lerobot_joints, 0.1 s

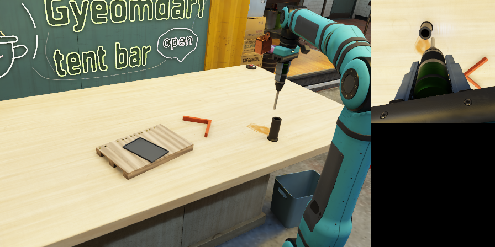R joints 34 -6 97 0 89 -40, 504 -292 286, 1 0 -100, -11 99 0, 38. Base. Camera -257 784 725, 68 -56 -47, -60 -80 7
{"j1.pos": 33.5, "j2.pos": -6.4, "j3.pos": 97.4, "j4.pos": 0.4, "j5.pos": 88.7, "j6.pos": -39.9, "grip.pos": 34, "forward.pos": 0.0, "left.pos": 0.0, "turn_left.pos": 0.0}

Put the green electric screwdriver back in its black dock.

{"j1.pos": 35.7, "j2.pos": -5.9, "j3.pos": 99.1, "j4.pos": 0.2, "j5.pos": 86.6, "j6.pos": -42.1, "grip.pos": 20, "forward.pos": 0.0, "left.pos": -0.2, "turn_left.pos": 0.0}
